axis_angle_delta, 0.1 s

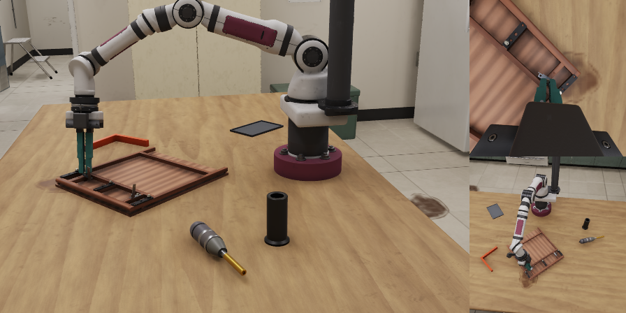R 550 -17 796, 7 22 -97, 98 -17 3, 5. Camera 360 1285 1254, -13 -94 -33, -99 14 -2

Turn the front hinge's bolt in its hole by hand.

position: -0.2 0.2 -1.3; rotation: -0.02 0.28 0.96 1.4; gripper: 0.0
